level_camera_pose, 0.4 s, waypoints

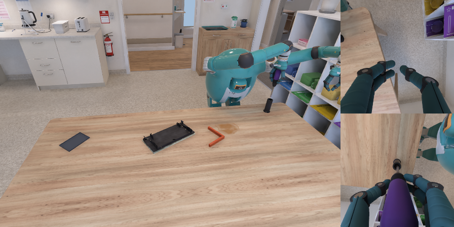R 734 576 1291, 1 100 0, -30 0 95, 24, tips 0 -21 144, 12 21 146, -12 20 146. L 1053 586 1195, 1 100 0, 99 -1 -14, 10, tips 0 14 146, 12 -12 146, -12 -13 147. Base. Camera 1586, 0 55 84, 100 0 0
R683644573501600500470500595024t500500500i500500500m500500500 L763646549501600500599499486010t500500500i500500500m500500500 B500500500

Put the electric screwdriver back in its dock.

R684659572501600500470500595010t500528486i500475489m500479492 L763646549501600500599499486009t500499499m500501500
